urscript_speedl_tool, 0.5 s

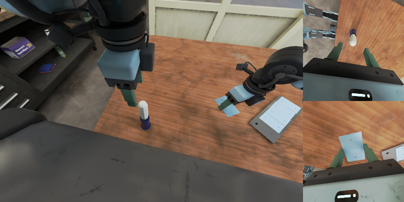R 326 374 212, -1 100 3, 94 0 33, 59. L -40 203 160, 0 100 0, 13 0 99, 66. Base. Camera 1240, 0 85 53, 100 0 0

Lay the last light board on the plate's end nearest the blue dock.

speedl(in_tool([-0.147, 0.178, 0.018, 0.02, -0.03, -0.22]), a=5) # right
rq_move(125) # right
speedl(in_tool([-0.006, -0.005, 0.043, 0.01, 0.00, 0.05]), a=5) # left
rq_move(103) # left
set_base([0.000, 0.000, 0.000])
